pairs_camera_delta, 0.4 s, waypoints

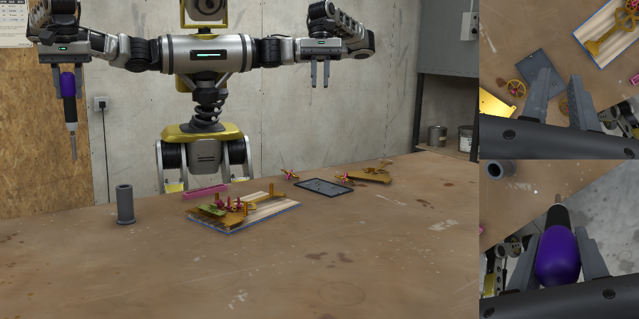R -405 -157 1181, 0 96 28, -99 4 -14, 34. L 219 -210 1355, -5 98 -17, -99 -3 12, 20. Base. Camera 450, -1 -97 -25

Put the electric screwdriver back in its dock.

R: position x=+45 y=+5 z=-21 rotation rx=+0.1 ry=-4.3 rz=-1.2 grip=-34 | L: position x=+28 y=-7 z=+28 rotation rx=-0.3 ry=-4.5 rz=-1.2 | base forward=+0 left=+0 turn_left=-0.2
